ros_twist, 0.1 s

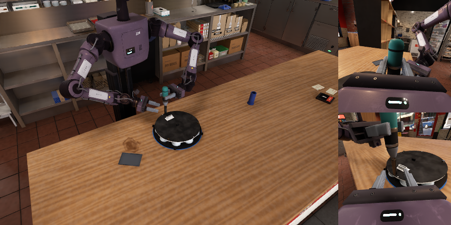R 401 -62 96, 77 60 -24, 61 -79 -1, 50. L 442 -38 196, -7 -100 5, -100 7 0, 36. Base. Camera 1197 -748 928, -55 54 -64, 70 71 0

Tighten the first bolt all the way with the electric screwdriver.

right_twist: {linear: {x: 0.000, y: 0.000, z: 0.000}, angular: {x: 0.00, y: 0.00, z: 0.00}}
right_gripper: {position: 0.050}
left_twist: {linear: {x: 0.000, y: 0.000, z: 0.000}, angular: {x: 0.00, y: 0.00, z: 0.00}}
left_gripper: {position: 0.001}
cmd_vel: {linear: {x: 0.000, y: 0.000}, angular: {z: 0.00}}
